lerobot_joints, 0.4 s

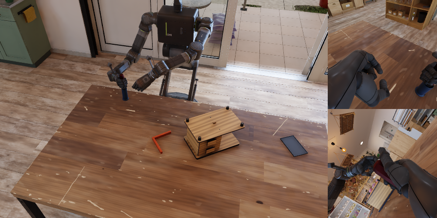R joints 20 20 4 74 124 -62 0, 530 -212 951, -2 96 27, 100 0 10, 0, tips 66 100 71, 22 51 89, 4 49 85, -12 46 80, -29 50 76. L joints 87 1 -77 36 107 -52 7, 642 -107 992, -28 -50 -82, -87 49 0, 5, tips 17 -33 106, 18 -62 108, 7 -43 74, -10 -40 66, -21 -40 59. Torso joints 285. Base. Camera 1894 443 2065, -70 -21 -69, -28 96 -1
{"right_j1.pos": 19.8, "right_j2.pos": 20.0, "right_j3.pos": 4.4, "right_j4.pos": 73.9, "right_j5.pos": 124.1, "right_j6.pos": -62.4, "right_j7.pos": 0.4, "right_grip.pos": 0, "right_thumb_x.pos": 66.2, "right_thumb_y.pos": 99.9, "right_thumb_z.pos": 71.1, "right_index_x.pos": 21.8, "right_index_y.pos": 51.2, "right_index_z.pos": 88.6, "right_middle_x.pos": 4.4, "right_middle_y.pos": 48.6, "right_middle_z.pos": 85.0, "right_ring_x.pos": -12.0, "right_ring_y.pos": 45.7, "right_ring_z.pos": 80.2, "right_little_x.pos": -29.1, "right_little_y.pos": 49.6, "right_little_z.pos": 76.5, "left_j1.pos": 86.8, "left_j2.pos": 0.8, "left_j3.pos": -77.3, "left_j4.pos": 36.2, "left_j5.pos": 107.1, "left_j6.pos": -52.4, "left_j7.pos": 6.7, "left_grip.pos": 5, "left_thumb_x.pos": 17.0, "left_thumb_y.pos": -32.7, "left_thumb_z.pos": 105.8, "left_index_x.pos": 17.8, "left_index_y.pos": -62.1, "left_index_z.pos": 107.7, "left_middle_x.pos": 6.6, "left_middle_y.pos": -43.0, "left_middle_z.pos": 73.8, "left_ring_x.pos": -9.9, "left_ring_y.pos": -40.4, "left_ring_z.pos": 65.8, "left_little_x.pos": -21.0, "left_little_y.pos": -39.6, "left_little_z.pos": 59.2, "t1.pos": 284.9, "forward.pos": 0.0, "left.pos": 0.0, "turn_left.pos": 0.0}

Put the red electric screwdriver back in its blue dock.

{"right_j1.pos": 19.7, "right_j2.pos": 20.1, "right_j3.pos": 5.1, "right_j4.pos": 73.5, "right_j5.pos": 124.8, "right_j6.pos": -63.6, "right_j7.pos": -0.3, "right_grip.pos": 0, "right_thumb_x.pos": 64.7, "right_thumb_y.pos": 93.4, "right_thumb_z.pos": 82.5, "right_index_x.pos": 22.7, "right_index_y.pos": 72.1, "right_index_z.pos": 93.8, "right_middle_x.pos": 4.4, "right_middle_y.pos": 76.7, "right_middle_z.pos": 102.2, "right_ring_x.pos": -13.1, "right_ring_y.pos": 71.7, "right_ring_z.pos": 97.9, "right_little_x.pos": -30.9, "right_little_y.pos": 59.6, "right_little_z.pos": 82.1, "left_j1.pos": 86.8, "left_j2.pos": 0.9, "left_j3.pos": -77.4, "left_j4.pos": 36.3, "left_j5.pos": 107.1, "left_j6.pos": -52.4, "left_j7.pos": 6.9, "left_grip.pos": 5, "left_thumb_x.pos": 17.0, "left_thumb_y.pos": -33.1, "left_thumb_z.pos": 106.3, "left_index_x.pos": 17.7, "left_index_y.pos": -62.0, "left_index_z.pos": 107.6, "left_middle_x.pos": 6.5, "left_middle_y.pos": -43.1, "left_middle_z.pos": 74.0, "left_ring_x.pos": -9.9, "left_ring_y.pos": -40.3, "left_ring_z.pos": 65.0, "left_little_x.pos": -20.8, "left_little_y.pos": -39.6, "left_little_z.pos": 59.2, "t1.pos": 284.9, "forward.pos": 0.0, "left.pos": -0.2, "turn_left.pos": 0.0}
